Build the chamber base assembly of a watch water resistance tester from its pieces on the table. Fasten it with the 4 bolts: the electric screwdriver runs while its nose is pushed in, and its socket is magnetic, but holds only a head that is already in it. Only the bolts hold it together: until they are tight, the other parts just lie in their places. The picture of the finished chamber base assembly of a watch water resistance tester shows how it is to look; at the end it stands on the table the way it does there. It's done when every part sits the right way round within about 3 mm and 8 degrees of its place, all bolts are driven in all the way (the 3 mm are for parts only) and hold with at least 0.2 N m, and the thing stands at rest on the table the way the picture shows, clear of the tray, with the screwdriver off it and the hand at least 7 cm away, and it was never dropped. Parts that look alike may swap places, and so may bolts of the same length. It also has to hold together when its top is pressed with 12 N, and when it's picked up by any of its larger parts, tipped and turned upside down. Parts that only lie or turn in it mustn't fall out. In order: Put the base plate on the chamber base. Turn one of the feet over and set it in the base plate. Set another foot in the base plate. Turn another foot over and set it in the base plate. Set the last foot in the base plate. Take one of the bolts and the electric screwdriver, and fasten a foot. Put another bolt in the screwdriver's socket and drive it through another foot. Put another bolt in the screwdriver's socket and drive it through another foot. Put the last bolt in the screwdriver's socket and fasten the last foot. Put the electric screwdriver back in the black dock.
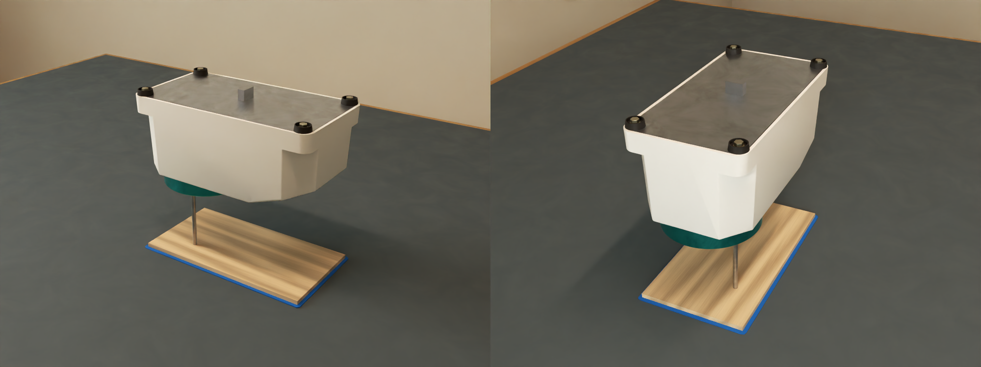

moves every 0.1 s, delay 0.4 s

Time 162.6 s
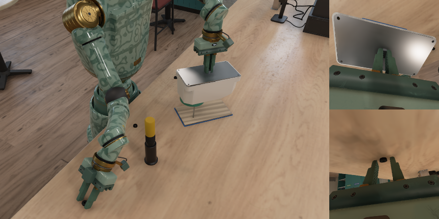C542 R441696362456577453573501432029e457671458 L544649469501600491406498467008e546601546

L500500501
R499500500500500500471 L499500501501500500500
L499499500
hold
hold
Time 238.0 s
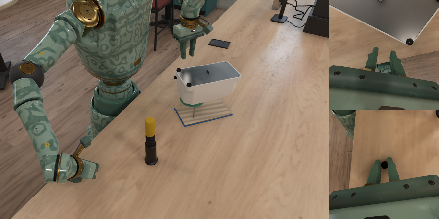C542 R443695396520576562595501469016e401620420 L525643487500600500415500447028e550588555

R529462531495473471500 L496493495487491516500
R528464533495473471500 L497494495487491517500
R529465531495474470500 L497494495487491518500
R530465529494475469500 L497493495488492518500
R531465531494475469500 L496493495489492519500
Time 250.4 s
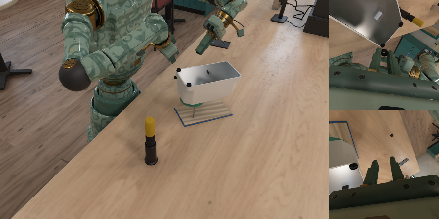C542 R509645488527583550441473576028e439616416 L534635480442568456466430436016e561614574

R506533537486500507500 L533510510513504477500
R506535536486500507500 L531511509512503478500
R506537534487500507500 L524514508510502483500
R505538531489501506500 L515516505507501489500
R504538524492501504500 L507515502
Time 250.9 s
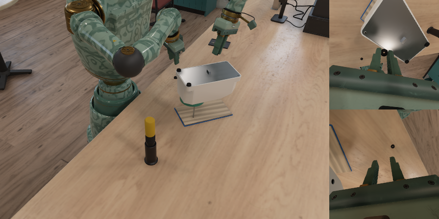C542 R514663512511597521444489582028e475615431 L554639486478596485436474428016e558598566

R502537518494500503500 L501512500500500498500
R501529511 L499508500
R500519505499500500500 L499505500
R499510501500500500500 L499503500
hold
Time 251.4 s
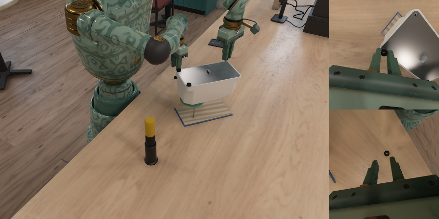C542 R517684528501600500446500584028e495619457 L564646489500600498431498428016e555597561

hold
hold
hold
hold
hold
hold
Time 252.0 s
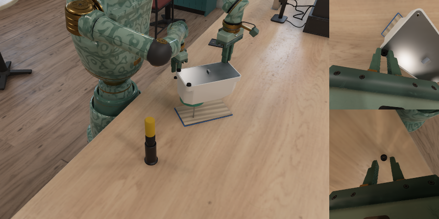C542 R517692530500600498446501584028e497624462 L564649489500600498431498428016e556598562

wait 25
R499503500
R499509500
R499511500 L500500500
R499510500 L500501500
R499507500
R499505500 L499500500
R500503500 L499500500
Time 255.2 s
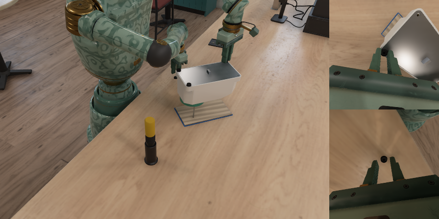C542 R517694530500600498446501584028e497625462 L564649489500600498431498428016e556598562

hold
hold
R499499501500500500472 L500499500500500500515
L500499500500500500512
hold
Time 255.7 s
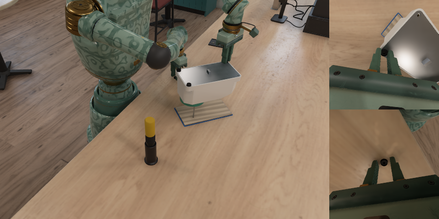C542 R517697530500600498446501584028e496627462 L564649489500600498431498428016e556599562

L499500500
hold
hold
hold
hold
hold
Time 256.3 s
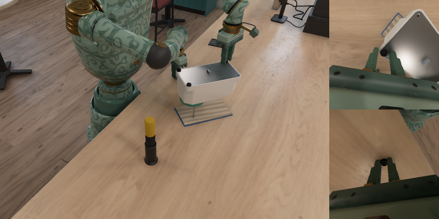C542 R516697530499600498446501584016e496627463 L564649489500600498431498428028e556599561

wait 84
L500498501
R499494500 L500491501
R500487500 L502484502500501500500
R504477498 L506485506499506500500
R508469496 L512491513497511500482
R512465493 L518501524495519500500
R515464490 L522508533494527500500
R518465486 L525512541494531500500
R520465483 L525514546495533500500
